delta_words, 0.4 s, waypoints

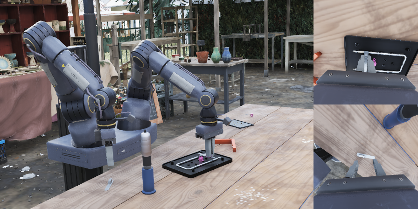R -194 487 1379, 1 100 0, 19 0 -98, 45. L 183 544 1555, 0 100 0, -77 0 -64, 7. Base. Camera 583, -1 21 98, 100 6 0

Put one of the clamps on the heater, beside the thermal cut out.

R right 0 tipaway 0 L down 4 tipaway 0 close 6
